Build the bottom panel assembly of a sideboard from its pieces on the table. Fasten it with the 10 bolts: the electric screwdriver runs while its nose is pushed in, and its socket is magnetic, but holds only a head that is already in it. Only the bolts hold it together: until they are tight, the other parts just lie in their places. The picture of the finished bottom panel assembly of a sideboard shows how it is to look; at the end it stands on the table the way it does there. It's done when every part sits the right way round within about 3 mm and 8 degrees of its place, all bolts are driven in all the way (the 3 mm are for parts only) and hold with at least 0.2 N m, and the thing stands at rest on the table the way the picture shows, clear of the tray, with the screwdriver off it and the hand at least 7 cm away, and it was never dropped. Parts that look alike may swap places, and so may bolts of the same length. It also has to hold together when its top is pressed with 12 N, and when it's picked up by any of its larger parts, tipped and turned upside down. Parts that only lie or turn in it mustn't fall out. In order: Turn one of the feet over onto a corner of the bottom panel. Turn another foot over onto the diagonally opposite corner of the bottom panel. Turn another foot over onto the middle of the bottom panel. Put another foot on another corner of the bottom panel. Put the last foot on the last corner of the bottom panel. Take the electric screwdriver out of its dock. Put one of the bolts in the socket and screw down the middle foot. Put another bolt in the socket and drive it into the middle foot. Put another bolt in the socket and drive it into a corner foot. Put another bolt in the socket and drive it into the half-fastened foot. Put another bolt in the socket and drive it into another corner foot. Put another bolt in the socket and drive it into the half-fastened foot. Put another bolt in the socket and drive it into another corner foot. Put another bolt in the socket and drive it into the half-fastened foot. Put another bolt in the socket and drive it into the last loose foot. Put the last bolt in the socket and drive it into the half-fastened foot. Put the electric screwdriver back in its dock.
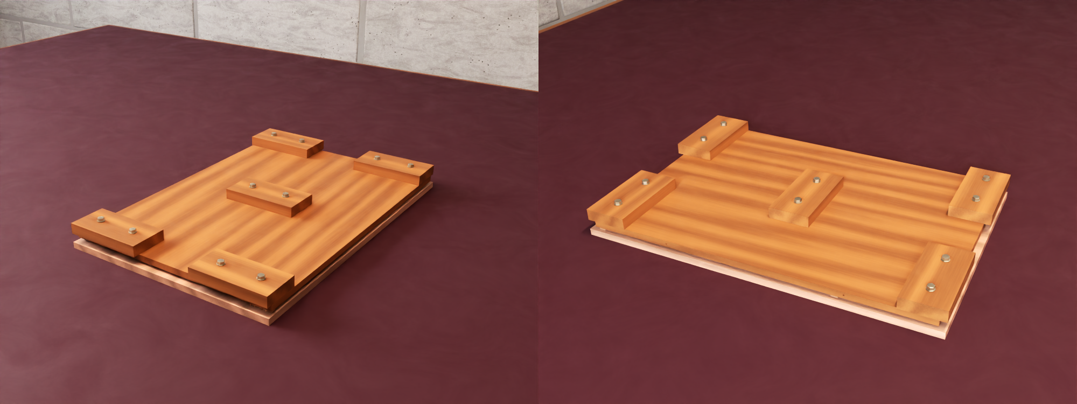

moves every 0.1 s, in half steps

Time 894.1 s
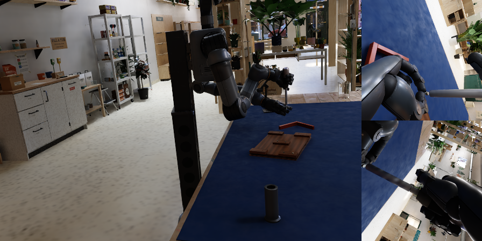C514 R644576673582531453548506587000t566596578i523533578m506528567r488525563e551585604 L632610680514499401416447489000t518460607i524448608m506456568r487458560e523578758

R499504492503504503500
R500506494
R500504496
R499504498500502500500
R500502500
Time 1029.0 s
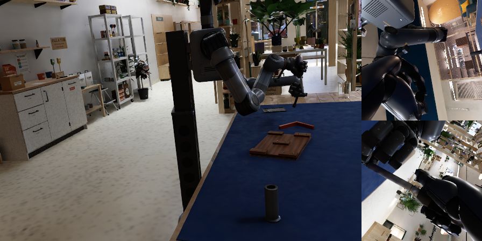C514 R664561676591523465535505593000t567595579i523531575m506527565r488525563e566581605 L655593681529506404583549528000t517460607i524449608m506456568r487459561e580577740

R497500499501506502500e504498500
R497500497501512502500e508496503
R497500497502512499500
R494502496503512501500
R497502497501506502500
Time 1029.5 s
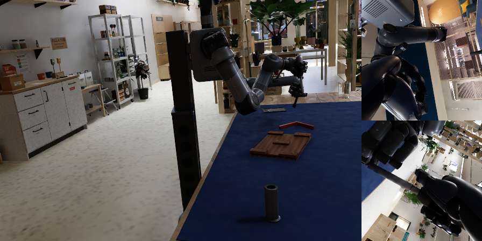C514 R663562674587523457544504590000t567595579i523531575m506527565r488525563e566581607 L654593681529506404583549528000t517460607i524449608m506456568r487459561e580577740

R499500498500496500500
R503498501498486501500 L499498498
R506498504498478501500
R505498507498478501500
R505500507498480501500
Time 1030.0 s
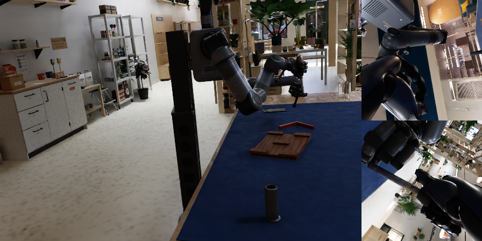C514 R665562676593522470530506595000t567595579i523531575m506527565r488525563e567579602 L655593680529506404583549528000t517460607i524449608m506456568r487459561e580577740

R503498507
R500498504500498500500
R498498501500506500500
R497500497503510501500
R494500496503512501500
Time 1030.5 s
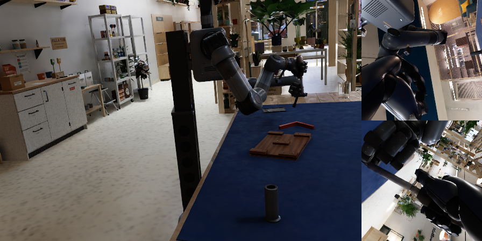C514 R664562676592523468531506595000t567595579i523531575m506527565r488525563e568579601 L654593681529506404583549528000t517460607i524449608m506456568r487459561e580577740

R495500493502510499500
R497500497502506499500
R499498498
R500496500
R499494503
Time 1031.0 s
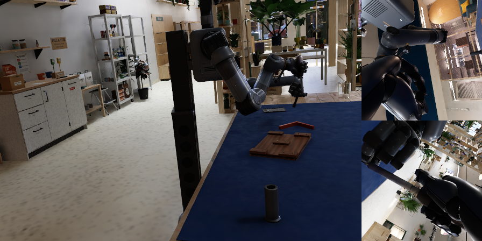C514 R664562675591522465535505594000t567595579i523531575m506527565r488525563e567580603 L654593681529506404583549528000t517460607i524449608m506456568r487459561e580577740

hold
R498496501
hold
hold
hold
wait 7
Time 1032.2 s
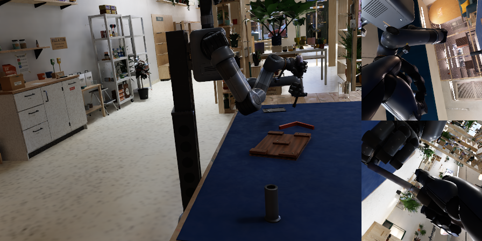C514 R664561675591522465535505594000t567595579i523531575m506527565r488525563e567580603 L654593681529506404583549528000t517460607i524449608m506456568r487459561e580577740

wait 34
Li500503498
hold
hold
hold
hold
hold
hold
hold
hold
hold
hold
hold
hold
hold
hold
hold
Lt501499500i500502499
Lt500499500i500501500
Lt500501500i500499500
Lt500502500i500498500
Lt500503500i500497500
Lt500504500i500497500
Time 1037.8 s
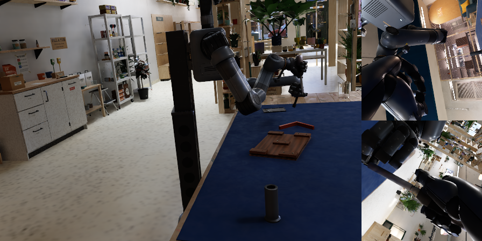C514 R664561676591522465535505594000t567595579i523531575m506527565r488525563e567580603 L654593681529506404583549528000t516462607i525446609m506456568r487459561e580577740

Lt501507500i501492500m500500502r500501502
Lm500500504r500501504
Lm500500505r500501504
L500500500m500500504r500500503
Lm500500503r500500502
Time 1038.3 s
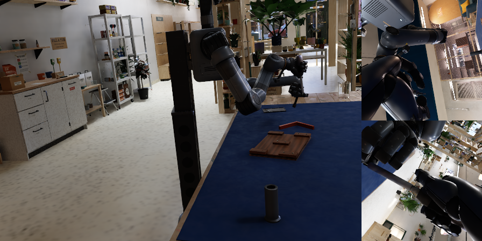C514 R664561675591522465535505594000t567595579i523531575m506527565r488525563e567580603 L655593681529506404583549528004t517468607i525439609m506456574r487460566e580577740

hold
Lr500500501
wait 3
R500498500
R500496500
R498488501 L499498503
R496478500 L498498505
R490478495 L495500515501500502500t500495500i500505500
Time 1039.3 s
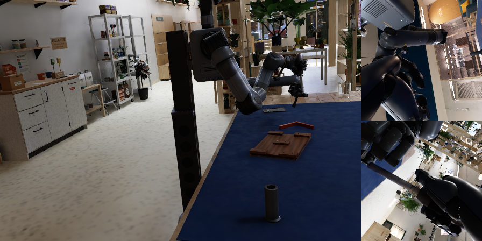C514 R664558675591522465535505594000t567595579i523531575m506527565r488525563e568579604 L654593681529506404583549528004t517468607i525439609m506456574r487460566e580577740

R481488490501502502500 L492500529505498507500
R473504485500502504500 L490500536509496512500
R462522480 L488502537513496517500t501496499i500504498m500500499r500500499
R451540474500500504500 L490504536516494520500t501490495i499509494m500500497r500500497
R443556464500502504500 L492504535520492524500t502486493i499513492
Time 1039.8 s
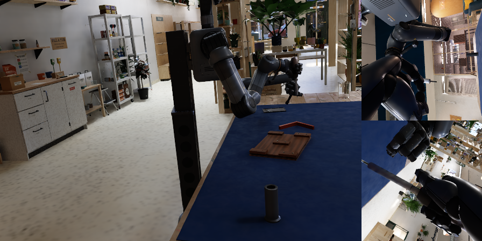C514 R654564670590525464535507593000t567595579i523531575m506527565r488525563e560581599 L652594691531521407573557537000t518459605i524448606m506456573r487459565e574578746

R437564460500502504500 L495504532521492528500t499503502i500497503m500500502r500500501e474500538
R434570461500502504500 L495504532521492528500m500500503
R433570464500502504500 L494506530521492528500
R433570466500502506500 L496506529521492528500t500502501i500498501r500500501
R438570468 L498504529524492529500
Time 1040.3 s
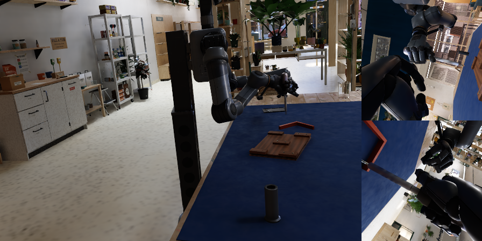C514 R637583659589528463536508593000t567595579i523531575m506527565r488525563e537582587 L651596699528547416553565554000t517463608i525444609m506456575r487460566e568577755

R447570469500502504500 L496504529524492529500
R458568473498502505500e450482474 L494506530521492528500
R469562480 L496506529521490528500
R480552488 L498506529523490527500
R492538495501500502500 L498506529523492527500
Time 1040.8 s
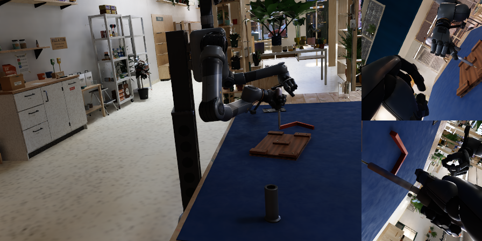C514 R628599654588530462537510592000t567595579i523531575m506527565r488525563e524578581 L649598708518570431530563572000t517463608i525444609m506456575r487460566e565574762

R497524499 L497506531521492528500
R500512500 L499508530521490528500
L498510529521488528500
L498508529521486526500
L497508531520484524500
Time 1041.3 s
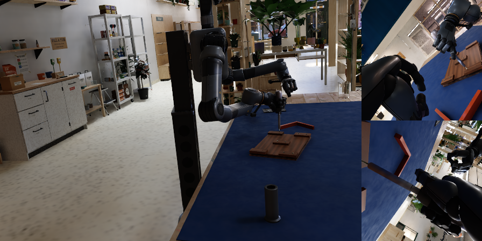C514 R628602654588530462537510592000t567595579i523531575m506527565r488525563e523578581 L648601716504585447506552585000t517463608i525444609m506456575r487460566e565570769

L496508534520480524500
L494508534519478523500
R498500501 L493510533519478523500e481482529
L492510531519478523500
L493510533519476521500
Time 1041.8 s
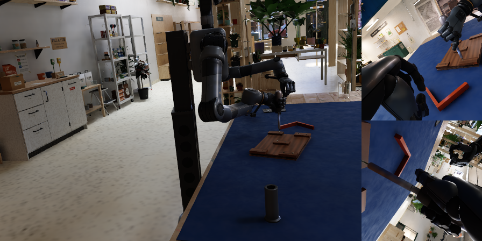C514 R628602654588530462537510592000t567595579i523531575m506527565r488525563e523578581 L646604725493593463478535591000t517463608i525444609m506456575r487460566e561566776

R500498500 L496510534519476521500
L498508533519476523500
L498510533519476523500
L498512533519476521500
L496512534519478521500
